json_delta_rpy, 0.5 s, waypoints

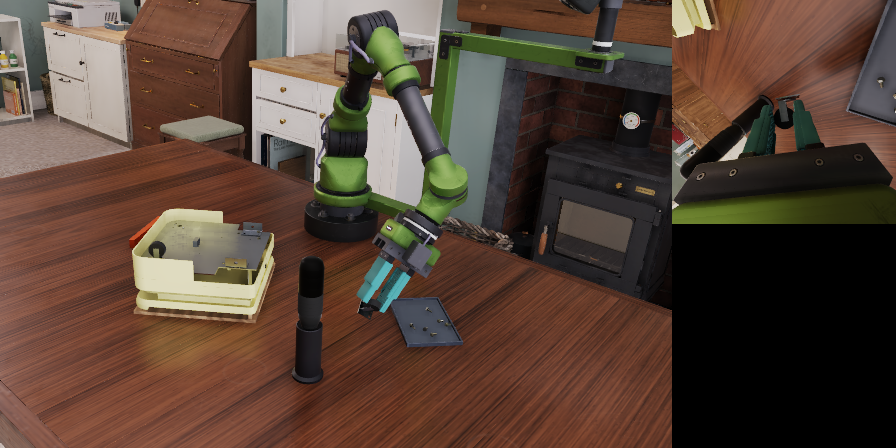R 316 338 840, 58 -17 -80, -67 45 -59, 26. Camera 1057 870 1362, -70 -59 -40, -66 75 5

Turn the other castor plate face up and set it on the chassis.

{"arm": {"position": {"x": -0.3, "y": 4.0, "z": 0.8}, "rotation": {"roll": 9.1, "pitch": -3.3, "yaw": -19.7}, "grip": 0.00}}
